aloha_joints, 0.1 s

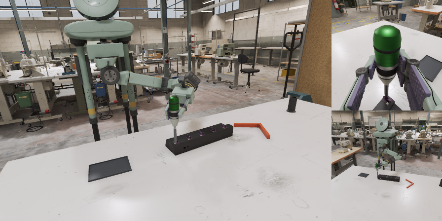R joints -85 73 77 100 58 48 48, 802 145 182, 67 -68 -30, -71 -70 1, 37. Torso joints 611. Base. Camera 1391 -131 429, -87 36 -34, 40 92 -6
[-1.491, 1.271, 1.343, 1.745, 1.005, 0.833, 0.837, 0.31, 0.611, 0.000, 0.000, 0.000]

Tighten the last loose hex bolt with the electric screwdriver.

[-1.492, 1.269, 1.349, 1.746, 1.009, 0.833, 0.836, 0.17, 0.610, 0.000, 0.000, 0.000]
